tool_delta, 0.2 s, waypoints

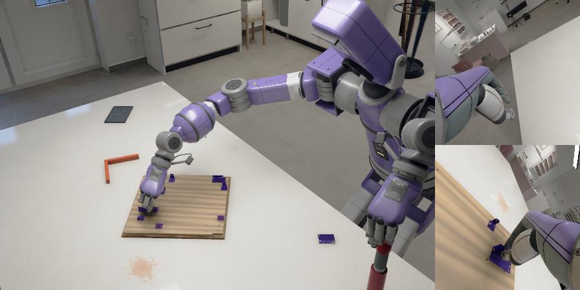R -270 940 1091, -35 94 -4, -19 -11 -98, 0, tips 15 39 124, 17 51 125, 7 44 67, -10 42 59. L 285 664 651, 0 100 0, 67 0 74, 5, tips 15 -32 124, 15 -62 125, 7 -44 74, -10 -41 66. Base. Camera 983, -3 55 84, 100 6 0

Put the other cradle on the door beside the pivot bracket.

R504499506499500499501t500505499i501494498m500500500r500499500 L500500500500500500501t500501500i500500500m500500500r500500500 B500500500
